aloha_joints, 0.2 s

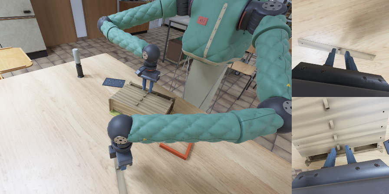R joints 67 39 -86 125 -112 91 69, 565 -59 133, 0 1 -100, 28 -96 -1, 30. L joints 65 29 -77 75 69 -85 17, 912 152 52, 0 0 -100, 45 89 0, 30. Torso joints 731. Base. Camera 1088 381 621, -59 -50 -63, -70 71 9
[1.142, 0.503, -1.337, 1.301, 1.199, -1.483, 0.298, 0.27, 1.164, 0.686, -1.501, 2.189, -1.949, 1.583, 1.198, 0.27, 0.731, 0.000, 0.000, 0.000]

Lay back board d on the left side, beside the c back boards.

[1.134, 0.473, -1.342, 1.252, 1.188, -1.463, 0.281, 0.27, 1.194, 0.745, -1.486, 2.224, -1.907, 1.586, 1.174, 0.27, 0.731, 0.000, 0.000, 0.000]
